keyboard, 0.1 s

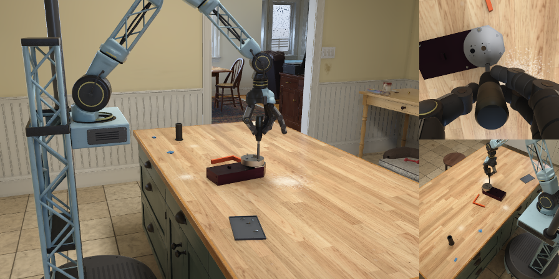R 208 387 1565, 3 100 5, 98 -4 19, 19, tips 0 -23 175, 30 10 178, 0 20 177, -30 95 176. Camera 1362, 0 26 96, 100 0 0

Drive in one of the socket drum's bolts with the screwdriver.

> x15 thumb 0 -1 1
